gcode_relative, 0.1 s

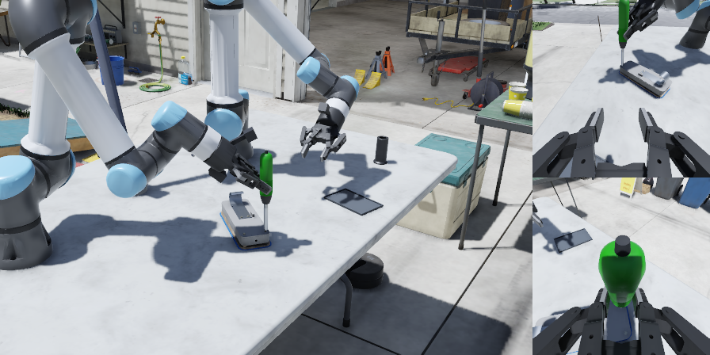R 496 -35 169, 59 52 -62, 66 -75 1, 31. L 472 270 151, 12 -87 -47, -99 -13 0, 50. Camera 1243 -1134 758, -51 76 -40, 83 56 2

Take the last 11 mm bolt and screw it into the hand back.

T1 G91 G1 X0.0 Y0.0 Z-1.0 A0.0 B0.0 C0.0 S21.7
T2 G91 G1 X0.0 Y0.0 Z0.0 A0.0 B0.0 C0.0 S50.6
